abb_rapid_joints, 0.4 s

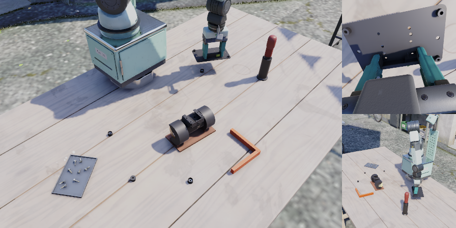R joints -37 45 19 125 -48 18 -50, 228 276 90, 0 0 -100, 53 85 0, 63. Camera 879 -612 814, -51 49 -71, 70 71 -1
MoveAbsJ [-37.3,44.8,18.8,124.8,-47.8,17.6,-50.5], vmax, fine, tool0;
g_MoveTo 63.5;

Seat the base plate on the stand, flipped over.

MoveAbsJ [-16.5,42.4,26.0,125.0,-48.5,23.1,-70.5], vmax, fine, tool0;
g_MoveTo 53.5;
